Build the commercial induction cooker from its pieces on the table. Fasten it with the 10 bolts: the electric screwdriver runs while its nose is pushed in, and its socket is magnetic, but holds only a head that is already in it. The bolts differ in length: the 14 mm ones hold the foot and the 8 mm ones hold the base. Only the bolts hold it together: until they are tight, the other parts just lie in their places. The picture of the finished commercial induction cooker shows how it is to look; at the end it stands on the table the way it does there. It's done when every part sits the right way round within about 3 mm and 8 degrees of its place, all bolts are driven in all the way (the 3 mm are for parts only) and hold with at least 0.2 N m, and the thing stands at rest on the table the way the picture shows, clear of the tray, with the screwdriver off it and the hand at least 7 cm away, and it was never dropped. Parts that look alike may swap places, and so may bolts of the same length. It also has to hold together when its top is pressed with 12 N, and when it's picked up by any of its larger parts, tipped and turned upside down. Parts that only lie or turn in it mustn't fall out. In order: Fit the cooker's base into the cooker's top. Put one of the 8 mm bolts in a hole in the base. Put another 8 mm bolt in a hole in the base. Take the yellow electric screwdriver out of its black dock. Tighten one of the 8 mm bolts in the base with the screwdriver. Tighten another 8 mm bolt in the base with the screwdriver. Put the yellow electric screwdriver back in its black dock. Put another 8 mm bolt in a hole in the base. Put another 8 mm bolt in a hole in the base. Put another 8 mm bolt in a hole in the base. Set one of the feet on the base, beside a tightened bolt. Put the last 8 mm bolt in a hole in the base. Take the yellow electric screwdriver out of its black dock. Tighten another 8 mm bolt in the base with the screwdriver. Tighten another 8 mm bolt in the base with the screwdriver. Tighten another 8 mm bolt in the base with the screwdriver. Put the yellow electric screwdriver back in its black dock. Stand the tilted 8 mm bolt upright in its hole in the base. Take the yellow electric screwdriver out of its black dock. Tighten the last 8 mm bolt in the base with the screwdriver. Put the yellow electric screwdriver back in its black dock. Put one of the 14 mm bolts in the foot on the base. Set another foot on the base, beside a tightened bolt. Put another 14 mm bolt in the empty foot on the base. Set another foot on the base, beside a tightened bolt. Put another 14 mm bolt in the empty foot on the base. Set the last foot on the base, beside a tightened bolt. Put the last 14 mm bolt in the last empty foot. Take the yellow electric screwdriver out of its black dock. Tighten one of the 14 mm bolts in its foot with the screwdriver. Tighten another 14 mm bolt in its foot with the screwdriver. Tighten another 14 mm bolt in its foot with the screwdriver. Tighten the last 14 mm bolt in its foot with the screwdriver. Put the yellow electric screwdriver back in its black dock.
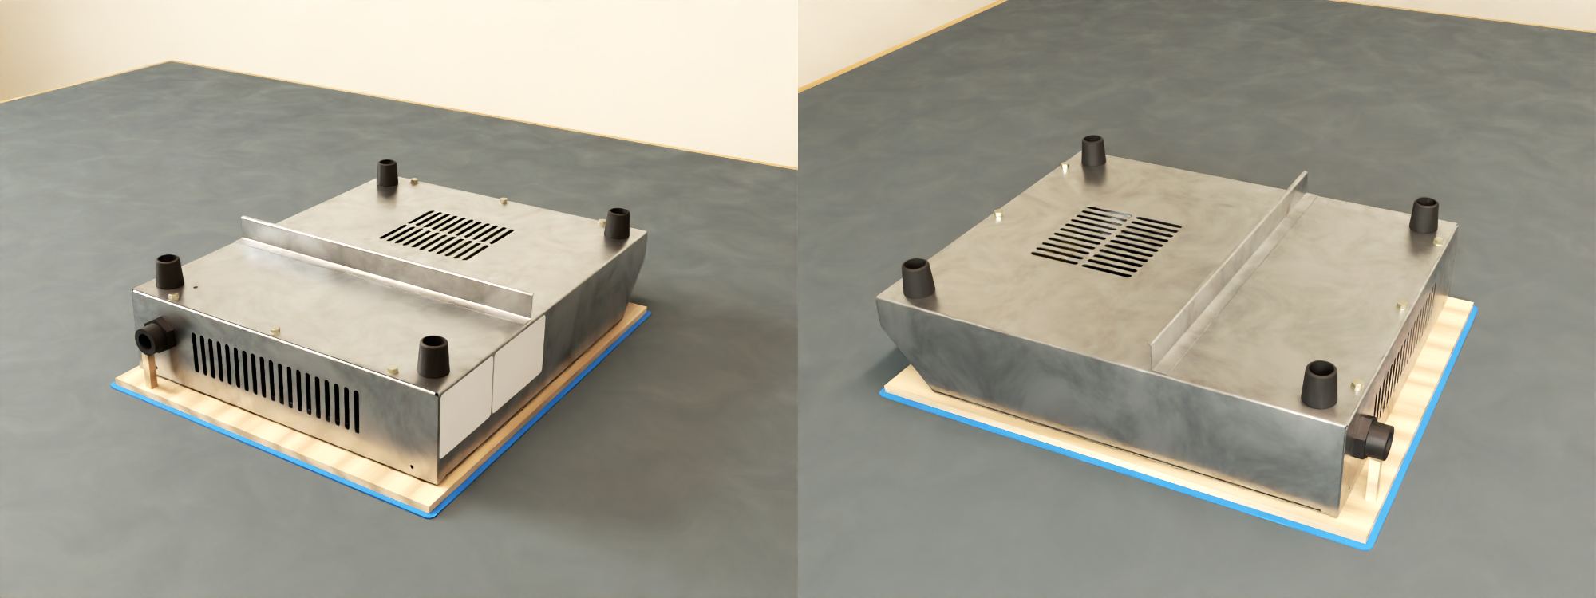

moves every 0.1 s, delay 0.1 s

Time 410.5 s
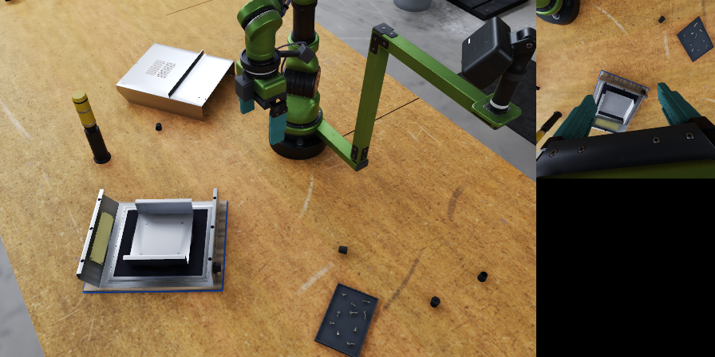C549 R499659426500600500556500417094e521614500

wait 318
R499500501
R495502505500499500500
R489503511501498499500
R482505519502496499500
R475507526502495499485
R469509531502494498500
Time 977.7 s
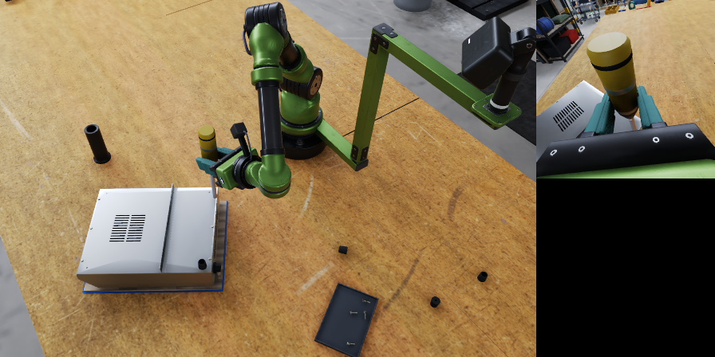C549 R468695438434541564570501572036e502628466

hold
hold
hold
hold
hold
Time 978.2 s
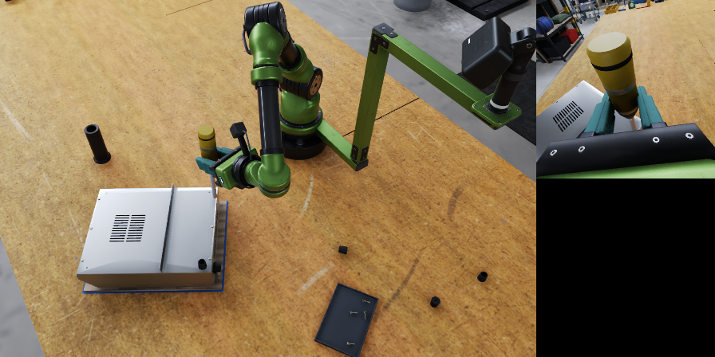C549 R468695438435541564570501571036e501628467

hold
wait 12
R499500501
hold
hold
R500500500
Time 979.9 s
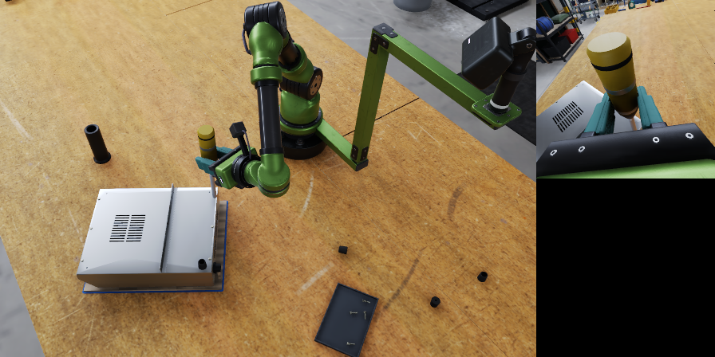C549 R468695439435541564570501571036e501628467

R501499499
hold
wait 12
R500500500
R500501499
R501502499
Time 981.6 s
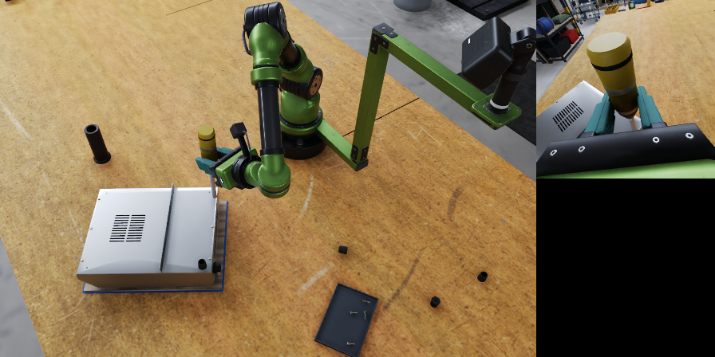C549 R468695438434541564570501572036e501628466

R501504499
R501505499e494503499
hold
R500504500
hold
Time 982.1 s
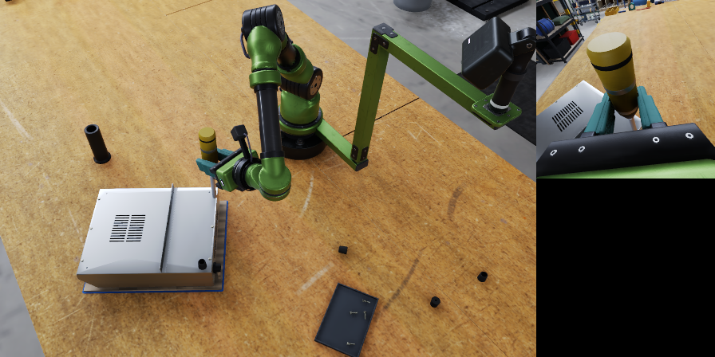C549 R468696438434540564570501571036e500629465

R501503499
hold
hold
R500503500
hold
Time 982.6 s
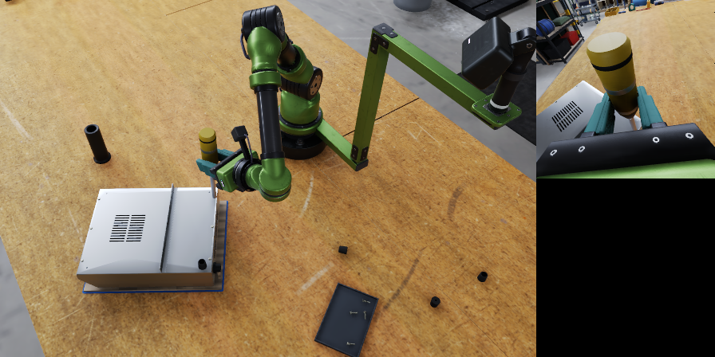C549 R468696438434539564570501571036e500629465

hold
hold
hold
R500504500
hold
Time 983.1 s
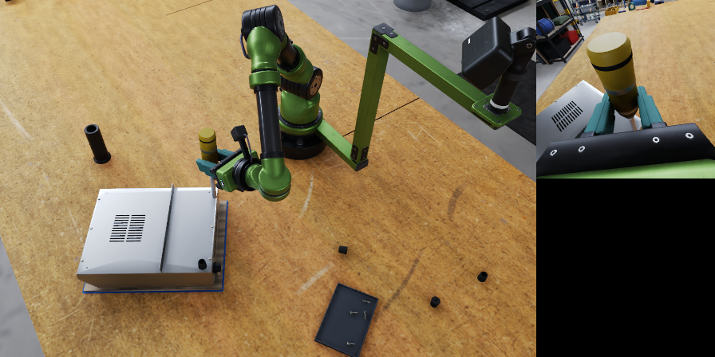C549 R468696438434540564570501571036e500629465

hold
hold
hold
hold
hold
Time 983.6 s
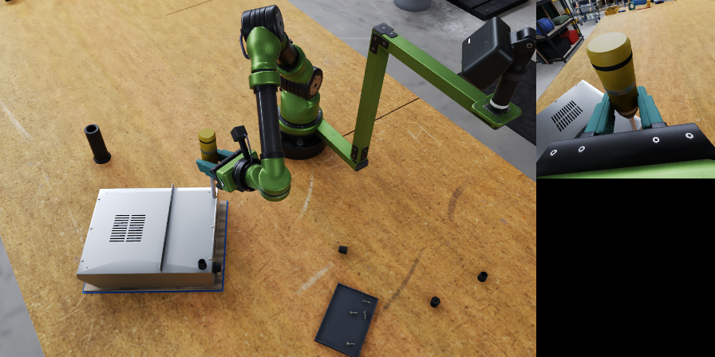C549 R468696438434540564570501571036e500629465

hold
R501503500
hold
R500503499
hold
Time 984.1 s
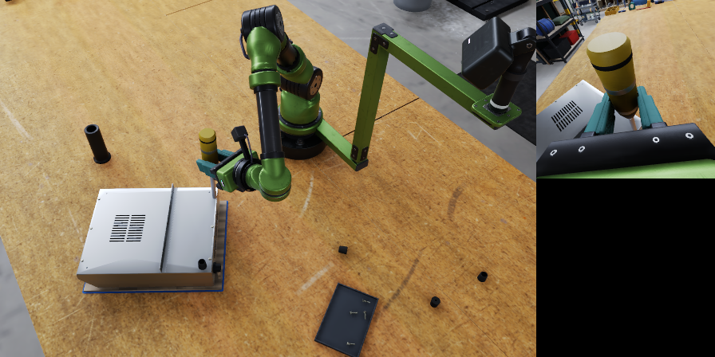C549 R468696438434540564570501571036e500629465

R500503500
hold
hold
R500504500
hold
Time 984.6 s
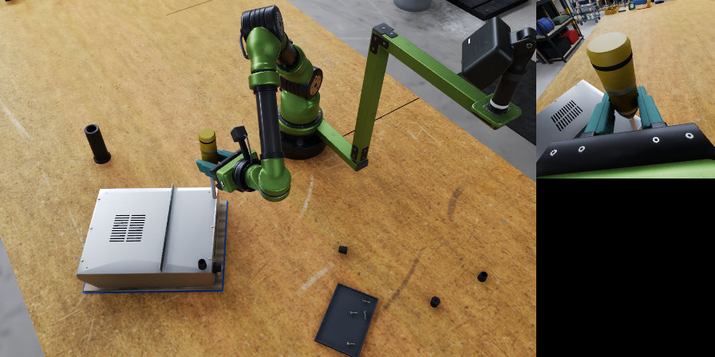C549 R468697438434540564570501571036e500629465

hold
R501504499
hold
hold
hold
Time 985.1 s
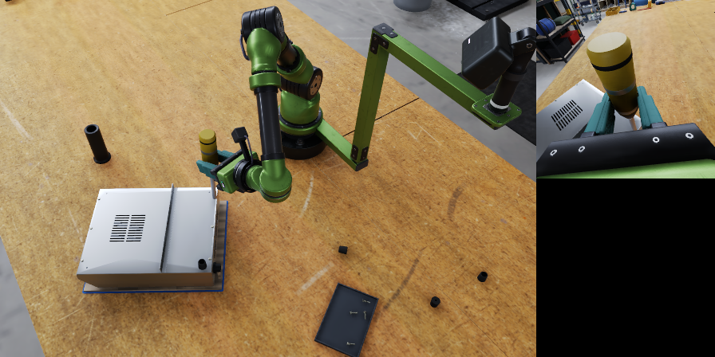C549 R468697438434539564569500572036e500629465

hold
hold
hold
hold
hold
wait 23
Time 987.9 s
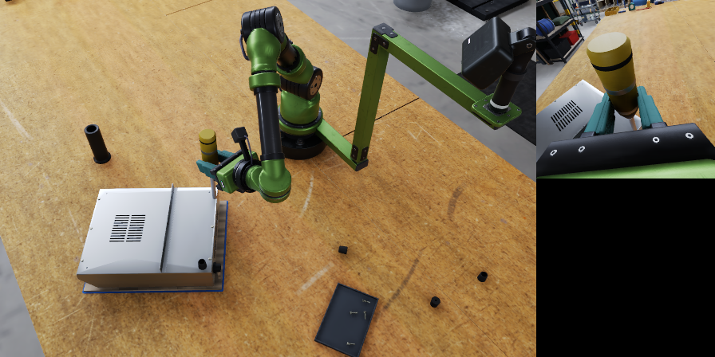C549 R468697438434539564570501571036e500630465

hold
hold
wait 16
R500502500
R500499501
R500494501
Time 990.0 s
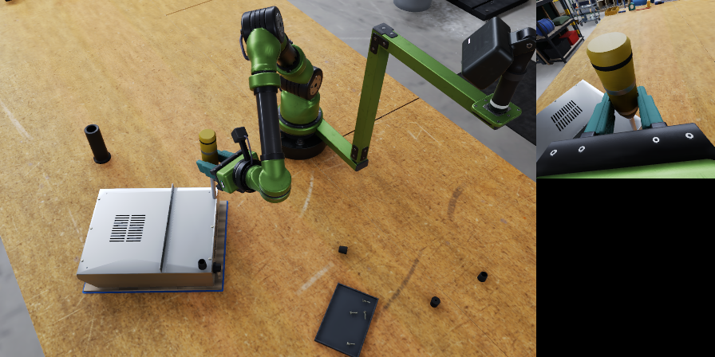C549 R468696438434540564570501571036e500629465

R500490500
R499487500
R497486501
R493487503
R488489506
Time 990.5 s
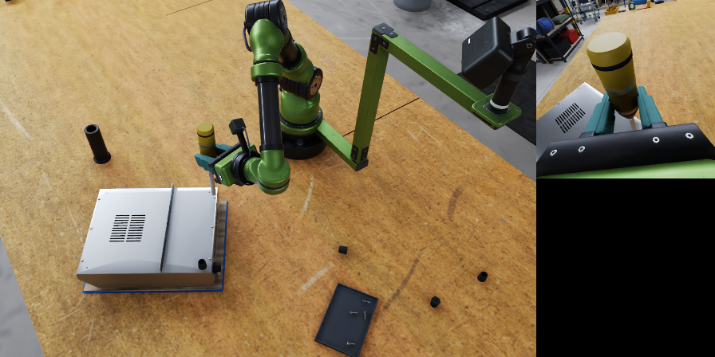C549 R467691439435541564570501571036e502626469

R480490509
R472490513
R465489516
R461487519
R458486521500500500500e492495519
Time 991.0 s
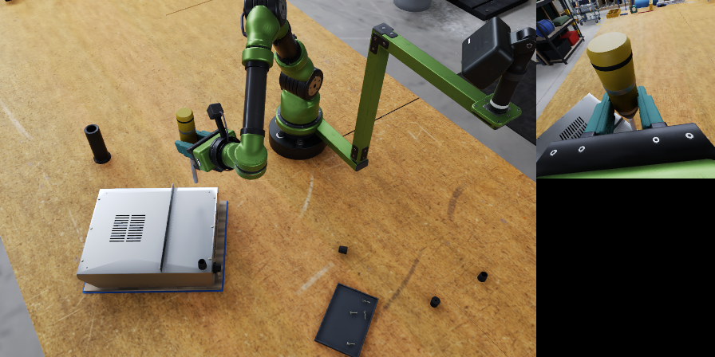C549 R453685445435541564570501571036e501623477

R456486524
R456488526500501500500
R456489526
R456490526
R456491527
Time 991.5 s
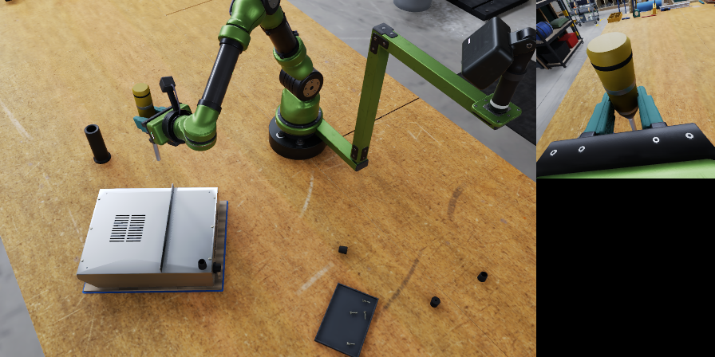C549 R428679459436541565571500570036e496622485

R456493527
R455496526
R455499527
R455501529e479508509
R457502529
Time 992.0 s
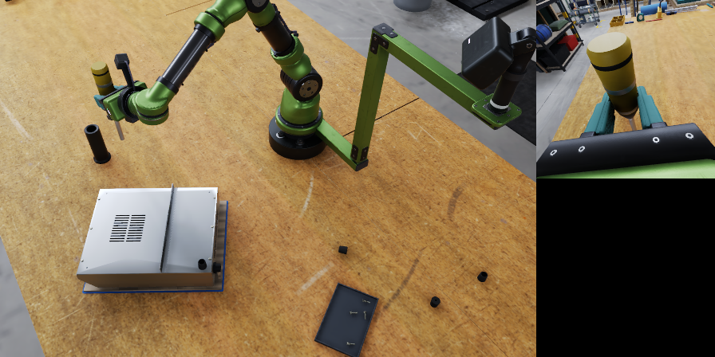C549 R404677474436541565571500570036e488624490

R460503527500501501500
R465505522
R471507519
R480512514
R488519508
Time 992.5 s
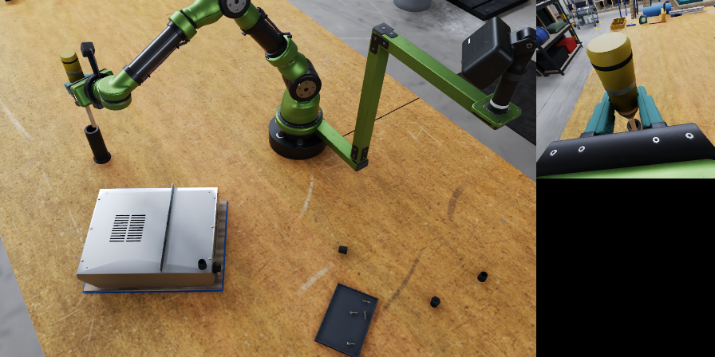C549 R385680487436541565572500570036e479629492

R494524504
R498527502
R500529501e488510500
R500530500
R500529500
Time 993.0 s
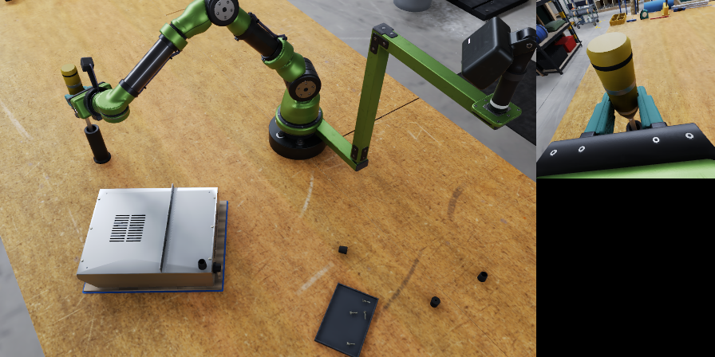C549 R382693488436541565572501570036e474633492

R500528499
R500525499
R500521499
R500516500
R501511500
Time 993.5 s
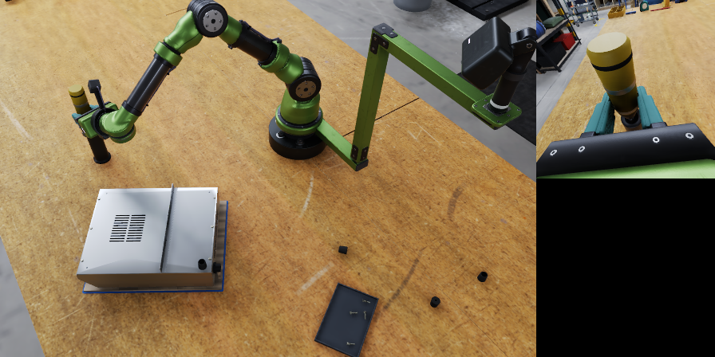C549 R382707488436541565572501570036e469638490

R501507500
R500504500
hold
hold
R499501500
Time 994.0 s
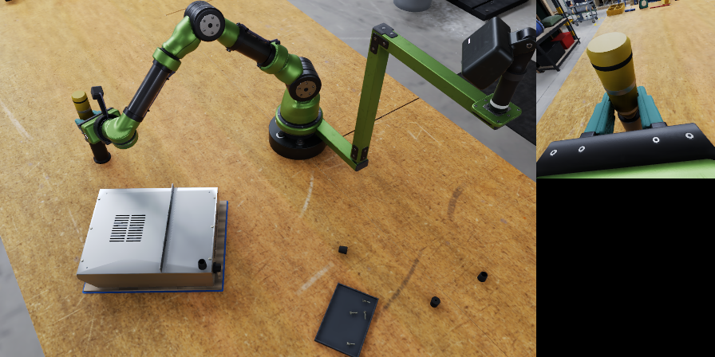C549 R383711488436541565572501570036e467640489

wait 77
R499501501500500500526
hold
hold
hold
hold
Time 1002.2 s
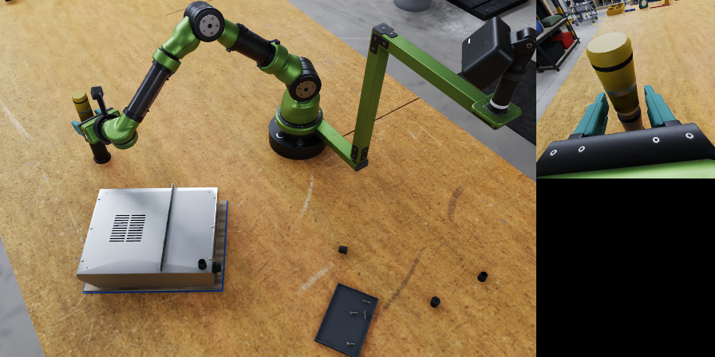C549 R382712489436541565572500570062e467640489

hold
R501499498
R504497495
R508495491
R512493488e506495498
R515492485500499499500
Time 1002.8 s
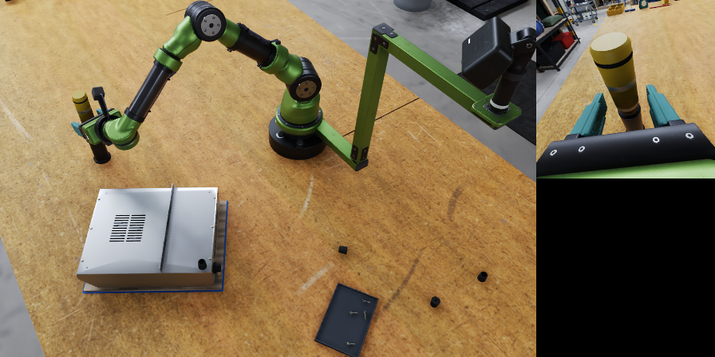C549 R384710487436541565572500570062e468639488

R517492483
R519495480500499498500
R521498479499499496500
R525500475498499494500
R529502470498498493500e508495494
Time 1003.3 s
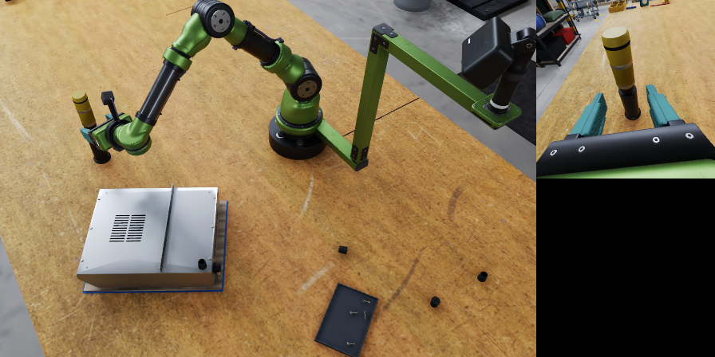C549 R394707477436543564570498571062e473636485

R532503465498497492492
R535503464497496491500
R539503462497496490483
R541504463497496490500
R541504464497496490481e507498493
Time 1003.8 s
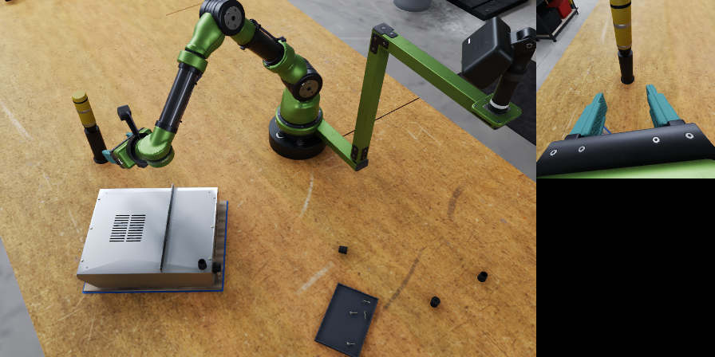C549 R415709456441557557564490576050e480632480

R542505465497496490500
R543506465496495490492
R543506464496495491500
R543506465496495491492
R544506466496495490500e503503489
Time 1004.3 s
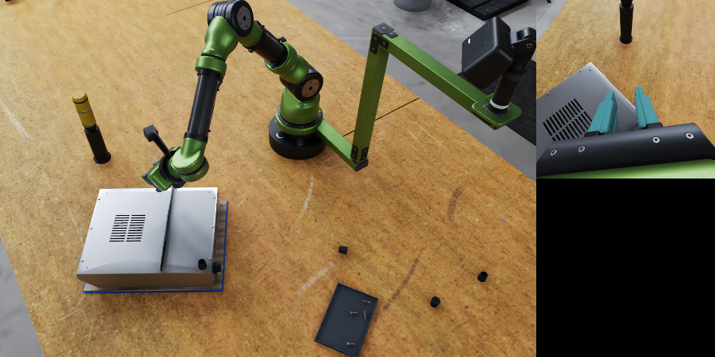C549 R436711439447569549556485582030e483632476

R544506466496494490492
R544507467496494491500
R544508466496494491500
R545508466496494491500e501509484
R545509467496494491500
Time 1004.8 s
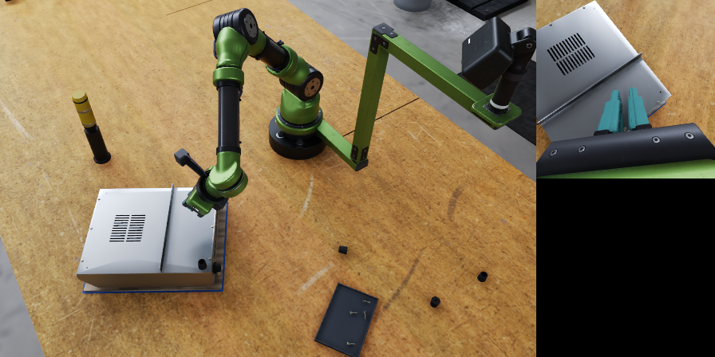C549 R460715421455581538544482588014e486634469

R545509469496494491500
R546509470495493491503
R547508470495493491500
R547508471496493491500e505513482
R547508472495493491496
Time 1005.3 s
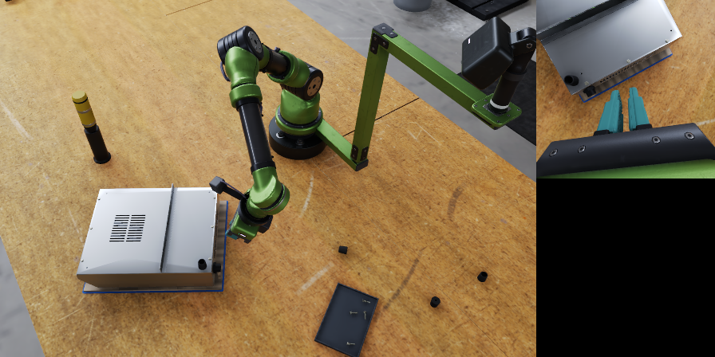C549 R486719404466590527529483594017e489639459

R547509473495493491500
R548510473495493491500
R548512473495493491506
R547512473495493491500e509519480
R548511474495493491500
